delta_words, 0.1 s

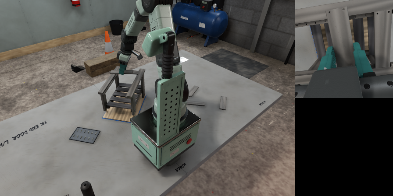R -161 621 1072, -25 97 5, 18 0 98, 37. Camera 1644, -1 61 79, 100 2 0

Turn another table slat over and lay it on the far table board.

R right 14 down 21 away 23 tipaway 1 cw 2 tipleft 1 close 10
